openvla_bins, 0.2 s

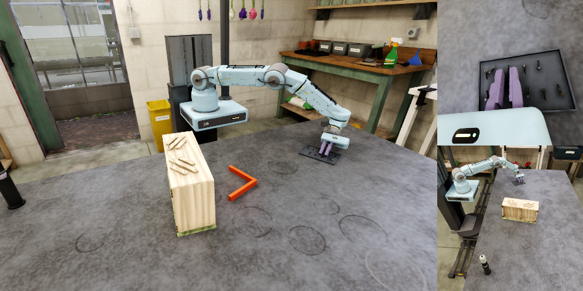R 436 29 975, -50 81 -30, -79 -28 55, 10. Base. Camera 521, -2 -88 -48

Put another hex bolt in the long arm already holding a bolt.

127 130 128 128 128 128 36 128 128 128
